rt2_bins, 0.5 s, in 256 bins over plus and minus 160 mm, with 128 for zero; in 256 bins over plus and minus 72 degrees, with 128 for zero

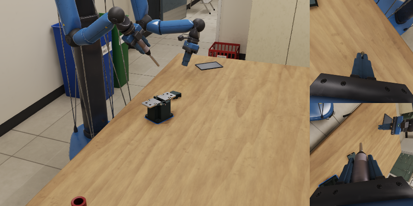R 434 16 249, 6 62 -78, -2 78 62, 35. L 394 332 79, -6 -37 -93, -94 33 -7, 3. Base. Camera 1641 -910 737, -69 56 -46, 64 77 -2

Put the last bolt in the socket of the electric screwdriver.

0 106 141 121 137 129 125 183 131 39 142 107 139 151 241 128 128 128
